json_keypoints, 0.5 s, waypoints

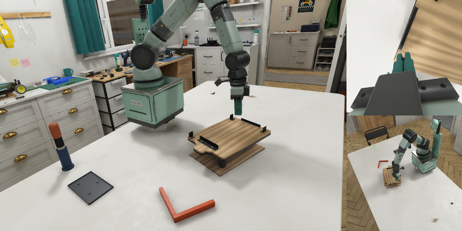R 419 75 128, 6 2 -100, 24 -97 0, 6. Camera 717 -763 517, -57 71 -41, 80 59 -8
{"arm": {"points": [411.5, 73.3, 247.8, 415.6, 88.1, 128.1, 421.7, 62.8, 128.0]}}

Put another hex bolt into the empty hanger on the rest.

{"arm": {"points": [410.3, 84.0, 240.3, 408.3, 94.3, 120.4, 411.7, 74.5, 120.3]}}
